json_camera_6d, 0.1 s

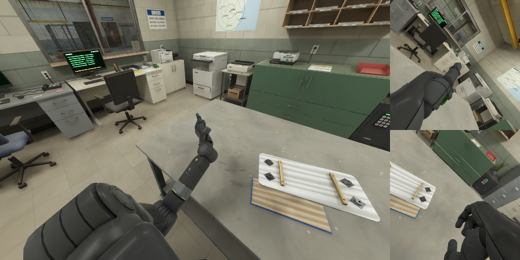R 484 179 113, 4 79 61, 55 -52 65, 13, tips 17 27 107, 17 67 108, 7 44 74, -10 40 66, -21 39 59. L 76 -48 732, 55 -53 64, 83 32 -46, 0, tips 65 -96 80, 22 -55 86, 5 -55 87, -12 -55 88, -31 -63 87. Base. Head 42 35. Camera 1380, -4 -79 -61
{"right": {"position": [0.484, 0.179, 0.113], "rotation": [-0.832, -0.312, 0.458, 0.553, -0.525, 0.647], "gripper": 0.013, "thumb": [0.017, 0.027, 0.107], "index": [0.017, 0.067, 0.108], "middle": [0.007, 0.044, 0.074], "ring": [-0.010, 0.040, 0.066], "little": [-0.021, 0.039, 0.059]}, "left": {"position": [0.076, -0.048, 0.732], "rotation": [-0.039, -0.788, -0.614, 0.831, 0.316, -0.457], "gripper": 0.000, "thumb": [0.065, -0.096, 0.080], "index": [0.022, -0.055, 0.086], "middle": [0.005, -0.055, 0.087], "ring": [-0.012, -0.055, 0.088], "little": [-0.031, -0.063, 0.087]}, "base": [0.000, 0.000, 0.000], "head": [0.729, 0.611]}

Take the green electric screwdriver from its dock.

{"right": {"position": [0.484, 0.179, 0.113], "rotation": [-0.832, -0.312, 0.458, 0.553, -0.525, 0.647], "gripper": 0.013, "thumb": [0.017, 0.027, 0.107], "index": [0.017, 0.067, 0.108], "middle": [0.007, 0.044, 0.074], "ring": [-0.010, 0.040, 0.066], "little": [-0.021, 0.039, 0.059]}, "left": {"position": [0.076, -0.047, 0.732], "rotation": [-0.037, -0.794, -0.607, 0.833, 0.310, -0.458], "gripper": 0.001, "thumb": [0.064, -0.096, 0.080], "index": [0.023, -0.054, 0.083], "middle": [0.005, -0.054, 0.084], "ring": [-0.012, -0.053, 0.085], "little": [-0.030, -0.059, 0.084]}, "base": [0.000, 0.000, 0.000], "head": [0.729, 0.611]}
